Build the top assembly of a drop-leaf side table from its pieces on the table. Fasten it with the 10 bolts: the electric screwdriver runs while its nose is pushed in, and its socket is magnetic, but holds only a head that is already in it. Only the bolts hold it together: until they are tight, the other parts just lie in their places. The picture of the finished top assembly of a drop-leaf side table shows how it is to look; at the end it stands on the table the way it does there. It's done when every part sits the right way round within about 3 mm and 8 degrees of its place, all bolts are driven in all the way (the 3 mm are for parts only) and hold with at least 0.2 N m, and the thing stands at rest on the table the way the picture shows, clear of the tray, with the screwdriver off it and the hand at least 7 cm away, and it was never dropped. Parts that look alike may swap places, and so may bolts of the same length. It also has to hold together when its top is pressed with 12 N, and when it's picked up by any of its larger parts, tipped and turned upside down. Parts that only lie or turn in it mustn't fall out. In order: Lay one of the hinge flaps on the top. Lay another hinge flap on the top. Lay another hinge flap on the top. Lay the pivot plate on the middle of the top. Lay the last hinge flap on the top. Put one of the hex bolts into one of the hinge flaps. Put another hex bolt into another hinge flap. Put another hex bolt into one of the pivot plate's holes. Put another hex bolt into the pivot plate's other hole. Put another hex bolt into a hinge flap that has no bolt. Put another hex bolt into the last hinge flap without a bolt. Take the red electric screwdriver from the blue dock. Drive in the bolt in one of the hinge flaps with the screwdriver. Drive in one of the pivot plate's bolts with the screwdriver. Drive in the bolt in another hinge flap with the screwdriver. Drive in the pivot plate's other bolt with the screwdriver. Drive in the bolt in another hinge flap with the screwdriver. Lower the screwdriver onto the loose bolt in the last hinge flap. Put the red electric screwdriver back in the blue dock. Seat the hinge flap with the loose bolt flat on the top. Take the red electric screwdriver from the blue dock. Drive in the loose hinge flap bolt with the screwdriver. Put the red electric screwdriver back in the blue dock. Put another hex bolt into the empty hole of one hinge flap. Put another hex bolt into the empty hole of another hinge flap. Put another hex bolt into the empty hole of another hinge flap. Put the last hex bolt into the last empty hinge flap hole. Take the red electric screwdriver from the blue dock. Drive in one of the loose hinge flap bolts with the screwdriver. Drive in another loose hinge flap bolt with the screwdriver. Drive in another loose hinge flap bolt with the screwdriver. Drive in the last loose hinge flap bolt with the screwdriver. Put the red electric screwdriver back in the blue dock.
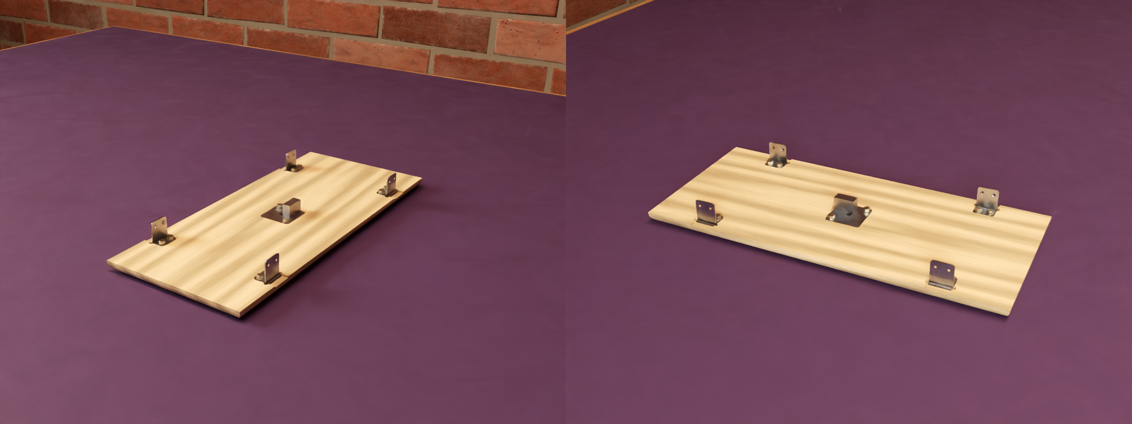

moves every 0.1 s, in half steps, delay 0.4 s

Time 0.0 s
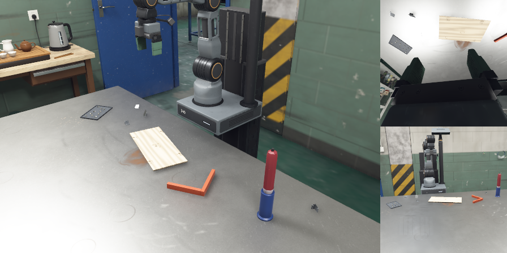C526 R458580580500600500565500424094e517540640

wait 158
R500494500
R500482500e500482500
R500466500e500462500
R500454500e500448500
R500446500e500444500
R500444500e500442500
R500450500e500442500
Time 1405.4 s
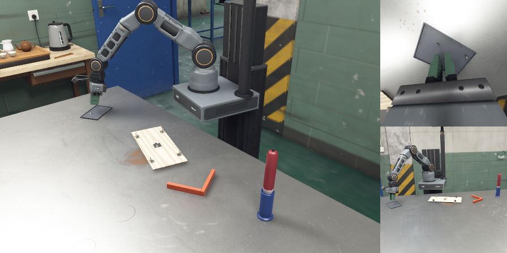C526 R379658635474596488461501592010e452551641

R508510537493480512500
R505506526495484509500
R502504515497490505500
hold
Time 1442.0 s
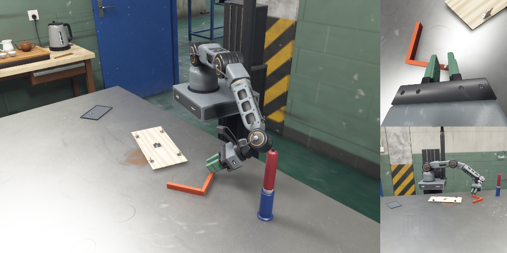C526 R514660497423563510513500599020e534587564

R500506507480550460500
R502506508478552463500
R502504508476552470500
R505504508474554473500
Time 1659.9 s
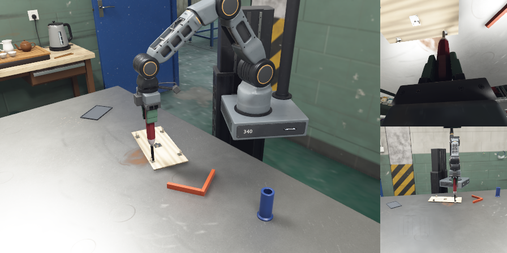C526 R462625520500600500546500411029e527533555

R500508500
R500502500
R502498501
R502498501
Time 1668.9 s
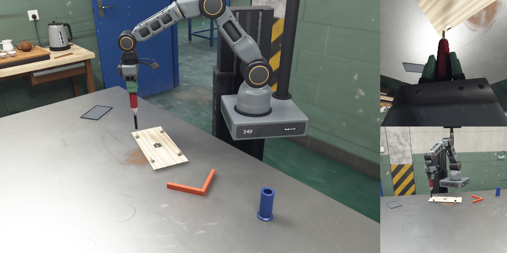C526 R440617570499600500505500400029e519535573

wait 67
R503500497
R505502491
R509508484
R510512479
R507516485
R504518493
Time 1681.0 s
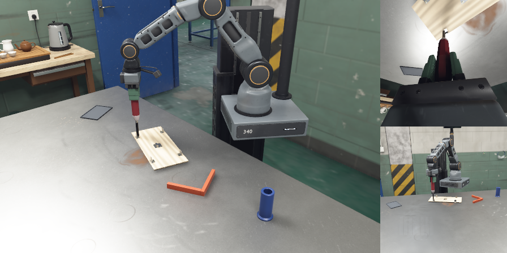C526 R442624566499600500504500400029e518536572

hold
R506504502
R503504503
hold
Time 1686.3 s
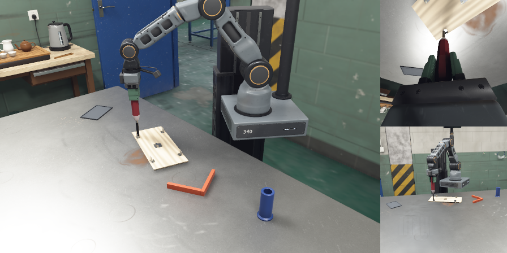C526 R442623566499600501504501400029e518536571

hold
R500498500
hold
R499498502
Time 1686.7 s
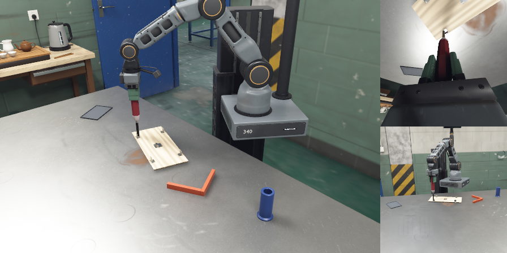C526 R442623566499600501504501400029e518536571

hold
R500496500
R501496498
R503496497
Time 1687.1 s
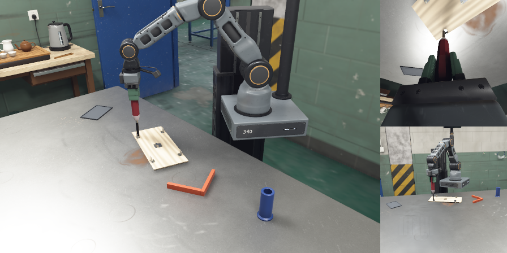C526 R442623566500600501504501400029e518536572

R502496494
hold
R503498497
R504498501
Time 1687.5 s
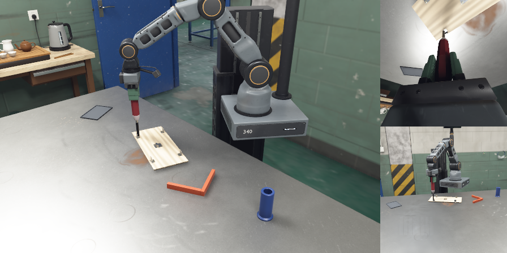C526 R442623566500600501504501400029e518536571

R503498503
R500498506
R499498504
R497498503
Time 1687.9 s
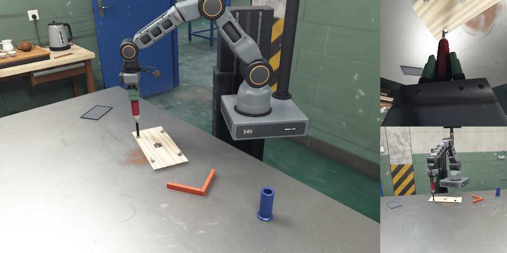C526 R442623566500600502504502400029e518536571

R498498499
R501498496
hold
R501496498
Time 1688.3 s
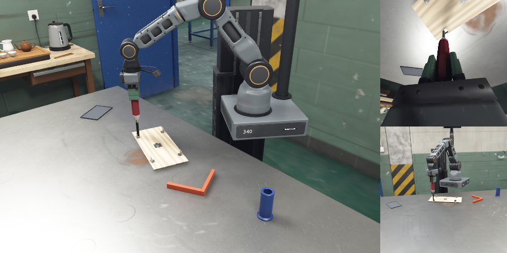C526 R442623567500600500504500400029e518536572

hold
R502498501
R503500500
R503502500
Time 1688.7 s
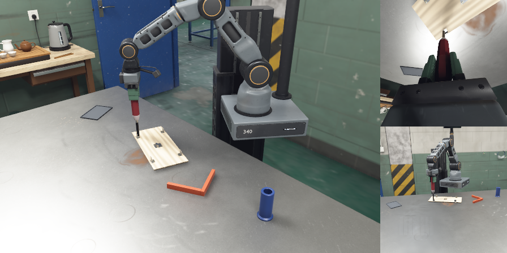C526 R442623566500600501504501400029e518536571

hold
hold
hold
hold
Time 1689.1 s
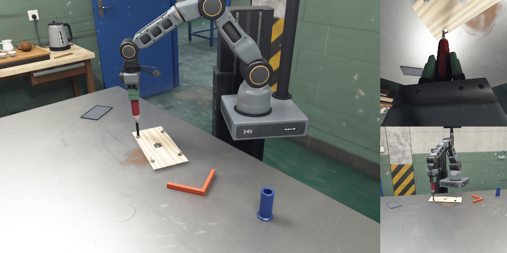C526 R442623566500600501504501400029e518536571

hold
hold
hold
hold
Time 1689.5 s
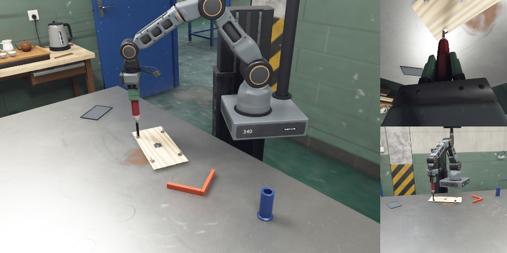C526 R442623566499600501504501400029e518536572

hold
hold
R503498500
R503496500
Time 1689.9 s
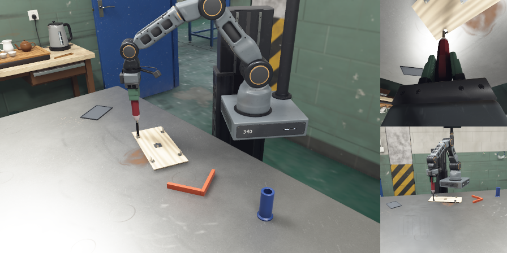C526 R442623566499600501504501400029e518536572

hold
R502498501
hold
R500498503
R500498500
hold
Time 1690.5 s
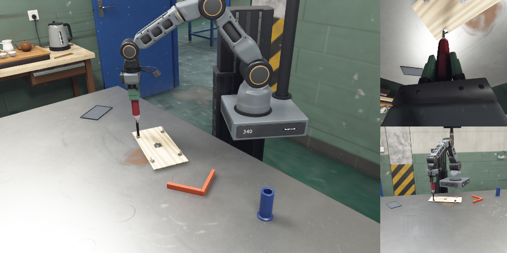C526 R442623566499600501504501400029e518535572

hold
R503496497
hold
R503496497
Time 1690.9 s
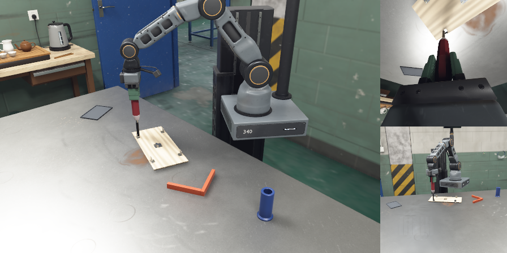C526 R442623566500600501504501400029e518536572

hold
R503498500
R503498503
R502498504
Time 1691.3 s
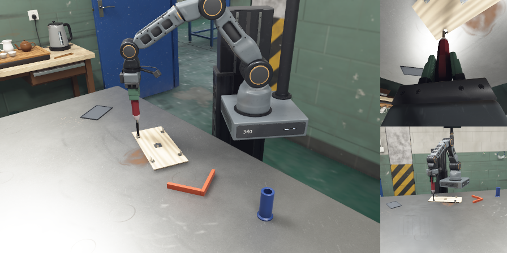C526 R442623566500600501504501400029e518535571

hold
R498498499
hold
hold
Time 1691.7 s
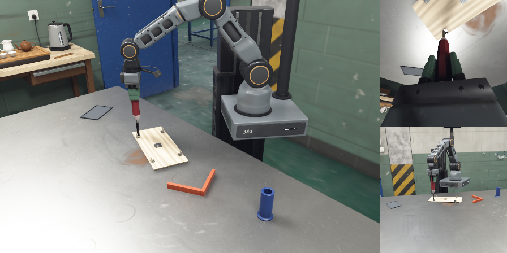C526 R442623566499600501504501400029e518535572

hold
R501500498
hold
R502500501
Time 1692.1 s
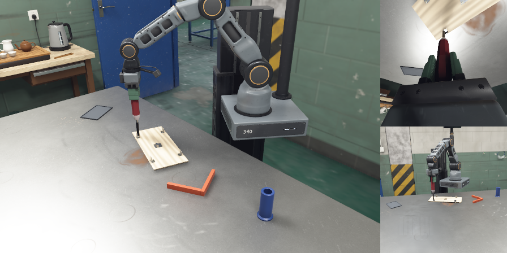C526 R442623566500600501504501400029e518535572

R502500501
hold
hold
hold
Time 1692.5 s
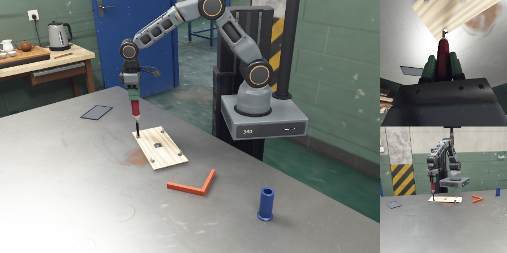C526 R442623566500600501504501400029e518536571

hold
hold
hold
hold
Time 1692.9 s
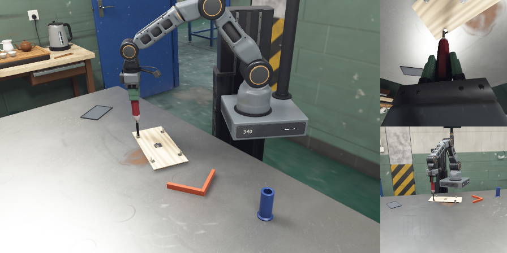C526 R442623566500600501504501400029e518536572

hold
hold
hold
R500498500
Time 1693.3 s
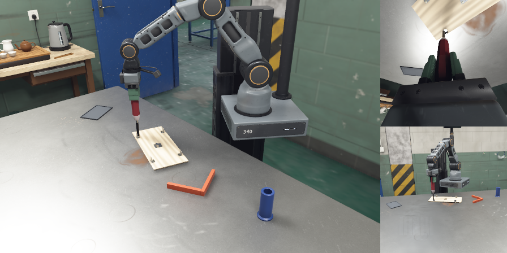C526 R442623566500600501504501400029e518536572

R503496500
R504498498
R504498498
R503498500
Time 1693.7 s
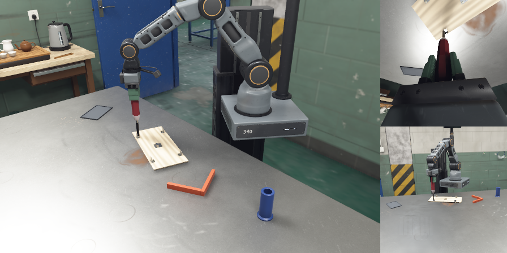C526 R442623566500600501504501400029e518536572

R500498503
R499498504
R497498503
R498498499
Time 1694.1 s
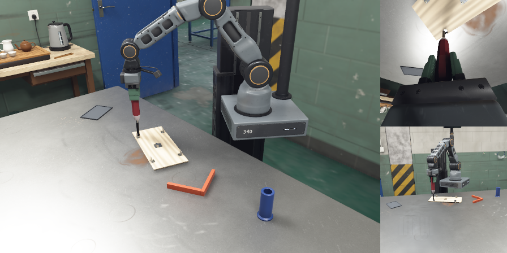C526 R442623566499600501504501400029e518535572

hold
R503498497
R503498497
R501498496
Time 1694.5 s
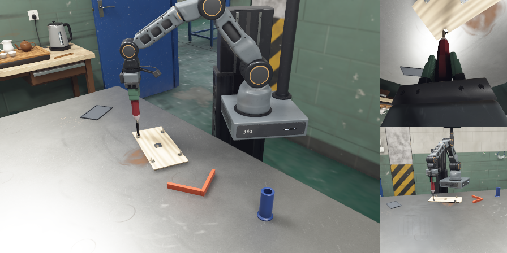C526 R442623567500600500504500400029e518536572

R501498496
R503498500
R503496500
R500496500
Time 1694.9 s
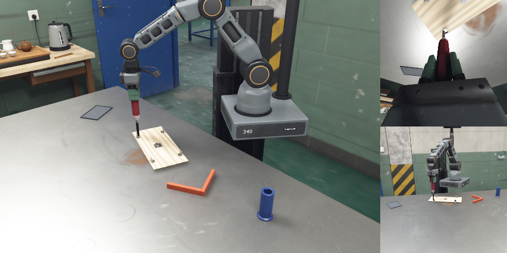C526 R442623566500600501504501400029e518536571

hold
R500496500
hold
R502498501
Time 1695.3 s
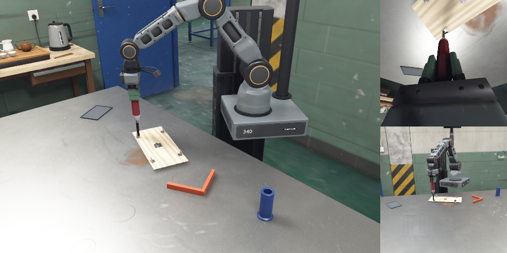C526 R442623566500600501504501400029e518536571

R502500501
R500502500
hold
R501500498
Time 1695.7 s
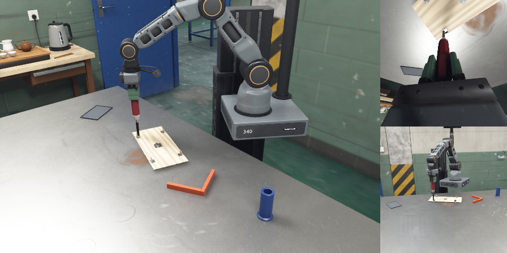C526 R442623566500600501504501400029e518536571

hold
hold
hold
hold
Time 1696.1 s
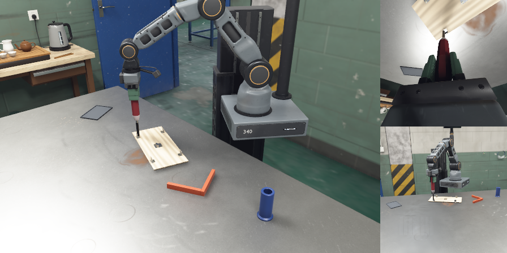C526 R442623566500600501504501400029e518536571

hold
hold
hold
hold
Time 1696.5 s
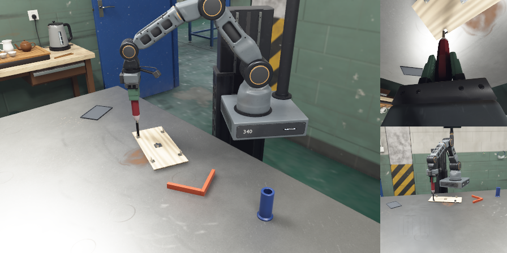C526 R442623566500600501504501400029e518536571

hold
hold
hold
hold
hold
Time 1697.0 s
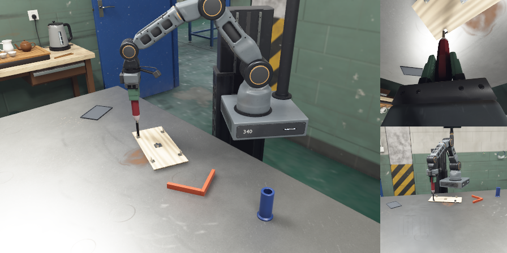C526 R442623566500600501504501400029e518536571

hold
hold
hold
hold
hold
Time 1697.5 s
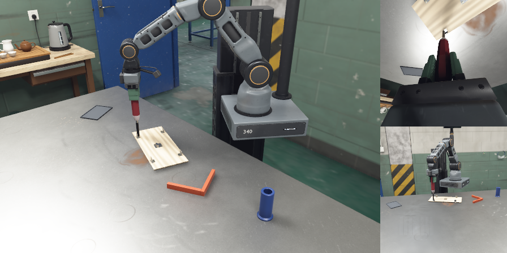C526 R442623566500600501504501400029e518536571

hold
hold
hold
hold
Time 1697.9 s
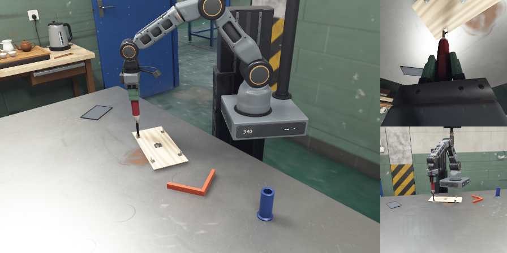C526 R442623566500600501504501400029e518536571

hold
hold
hold
hold
hold
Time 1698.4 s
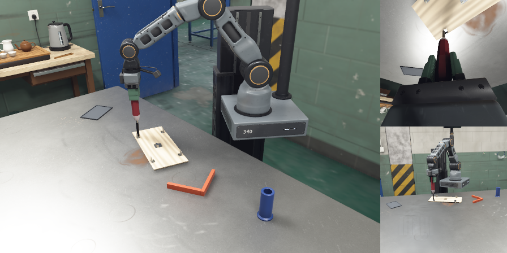C526 R442623566500600501504501400029e518536571

hold
hold
hold
hold
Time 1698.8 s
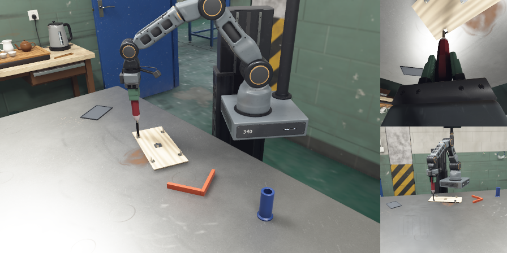C526 R442623566500600501504501400029e518536571

hold
hold
hold
hold
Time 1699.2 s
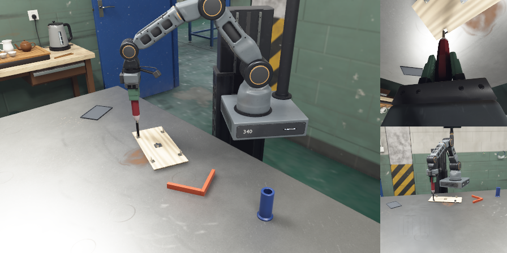C526 R442623566500600501504501400029e518536571

hold
hold
hold
hold
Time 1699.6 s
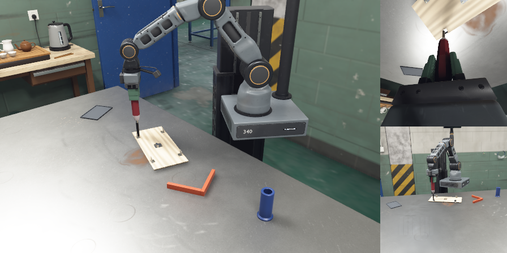C526 R442623566500600501504501400029e518536571

hold
hold
hold
hold
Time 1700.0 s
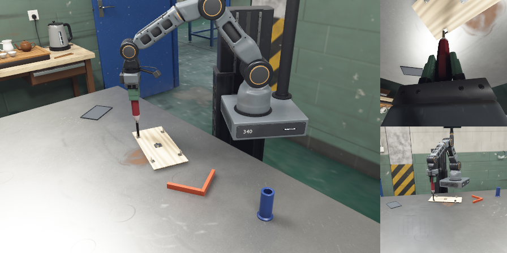C526 R442623566500600501504501400029e518536571

hold
hold
hold
hold
hold
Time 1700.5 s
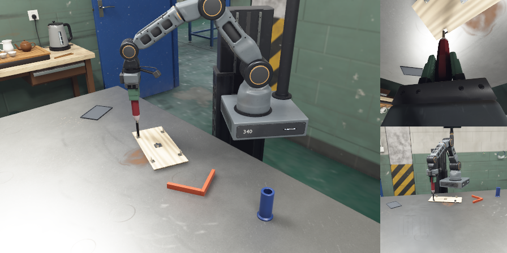C526 R442623566500600501504501400029e518536571

hold
hold
hold
hold
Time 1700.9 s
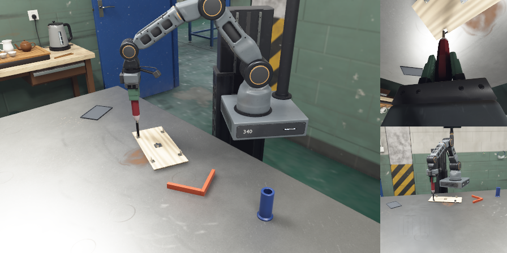C526 R442623566500600501504501400029e518536571

hold
hold
hold
hold
hold
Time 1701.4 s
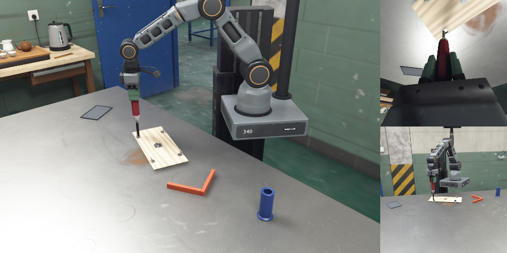C526 R442623566500600501504501400029e518536571

hold
hold
hold
hold
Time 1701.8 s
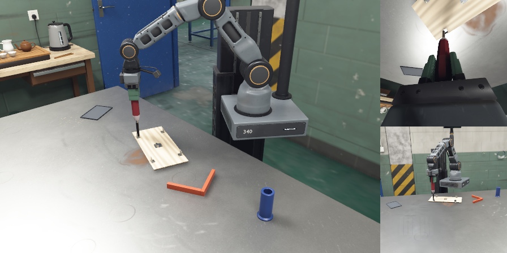C526 R442623566500600501504501400029e518536571

hold
hold
hold
hold
